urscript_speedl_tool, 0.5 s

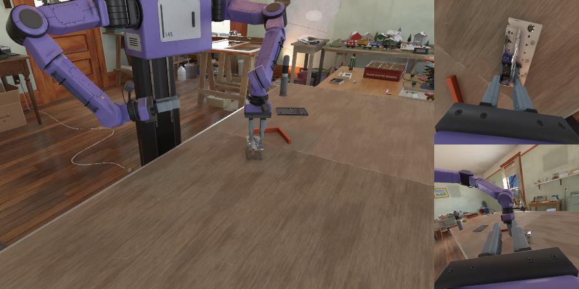R -141 321 961, 97 -13 22, 22 0 -98, 24. L 146 468 1027, 0 100 0, -100 0 2, 29. Base. Camera 524, 0 45 89, 100 0 0

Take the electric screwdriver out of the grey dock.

speedl(in_tool([0.000, 0.000, 0.000, 0.00, 0.00, 0.00]), a=5) # right
rq_move(190) # right
speedl(in_tool([0.002, -0.001, -0.076, 0.00, 0.00, 0.00]), a=5) # left
rq_move(176) # left
set_base([0.000, 0.000, 0.000])
